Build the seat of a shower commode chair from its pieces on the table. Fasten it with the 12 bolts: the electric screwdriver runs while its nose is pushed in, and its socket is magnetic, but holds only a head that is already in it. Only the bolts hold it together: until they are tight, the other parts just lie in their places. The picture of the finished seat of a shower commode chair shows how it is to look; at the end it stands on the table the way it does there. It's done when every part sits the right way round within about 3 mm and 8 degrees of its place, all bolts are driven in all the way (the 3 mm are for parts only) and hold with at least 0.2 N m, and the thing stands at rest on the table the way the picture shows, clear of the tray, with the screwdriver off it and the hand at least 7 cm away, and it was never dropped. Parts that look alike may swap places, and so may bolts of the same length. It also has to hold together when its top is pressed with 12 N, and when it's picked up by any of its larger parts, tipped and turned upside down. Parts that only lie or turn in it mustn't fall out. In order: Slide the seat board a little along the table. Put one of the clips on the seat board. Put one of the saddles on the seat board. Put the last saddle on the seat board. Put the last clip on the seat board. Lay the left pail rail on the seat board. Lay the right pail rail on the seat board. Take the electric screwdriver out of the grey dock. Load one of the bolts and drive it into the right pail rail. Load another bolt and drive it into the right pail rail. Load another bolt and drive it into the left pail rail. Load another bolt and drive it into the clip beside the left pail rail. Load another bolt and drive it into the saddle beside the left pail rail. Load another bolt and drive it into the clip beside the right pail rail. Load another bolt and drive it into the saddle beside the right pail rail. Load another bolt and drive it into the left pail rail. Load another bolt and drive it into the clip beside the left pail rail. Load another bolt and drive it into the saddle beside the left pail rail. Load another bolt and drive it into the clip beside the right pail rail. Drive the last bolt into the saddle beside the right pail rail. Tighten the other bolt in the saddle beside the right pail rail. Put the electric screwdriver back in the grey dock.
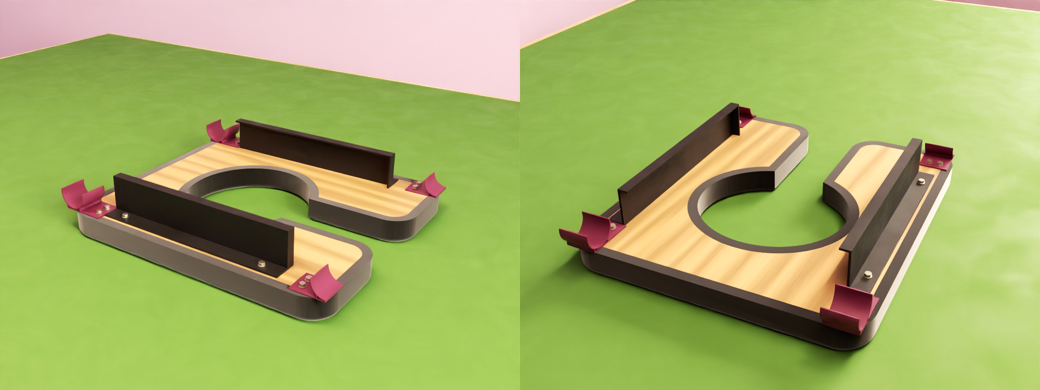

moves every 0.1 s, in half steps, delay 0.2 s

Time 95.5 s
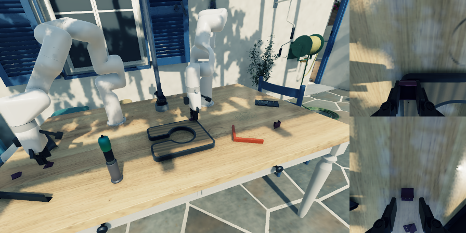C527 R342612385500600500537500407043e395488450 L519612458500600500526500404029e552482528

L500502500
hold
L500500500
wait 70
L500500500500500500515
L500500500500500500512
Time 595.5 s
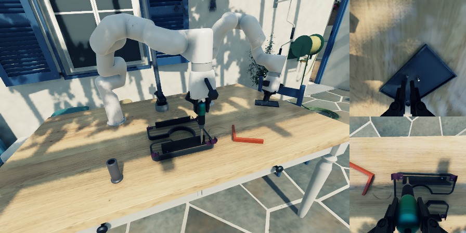C527 R520571397499600500404499474036e428500449 L655615513486599496528500404008e579490511

R500506502 L498510500
R500502500 L498508500
R500502500 L500506500
R500502500 L500506500
R500502500 L500504500
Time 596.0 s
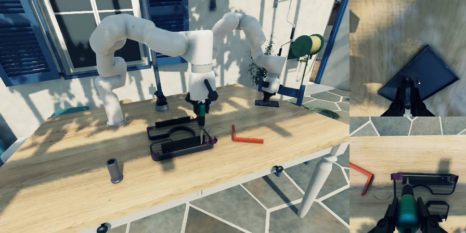C527 R520573397499600500404499474036e428500449 L654617513486599496529500404008e580491510

R500504500 L498504498
hold
R500504500
L500502500
hold
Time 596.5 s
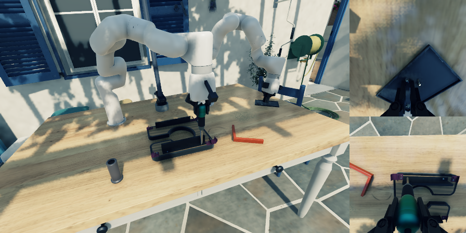C527 R520574397499600500404499474036e428500449 L654618513486599496529500404008e581491510

R500500500
hold
hold
hold
hold
hold
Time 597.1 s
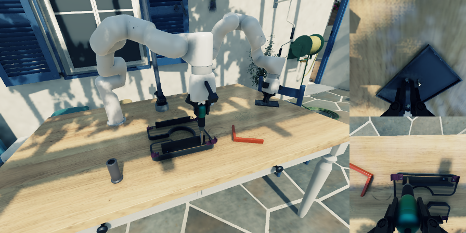C527 R520574397499600500404499474036e428501449 L654618513486599496529500404008e581491510

hold
hold
hold
hold
hold
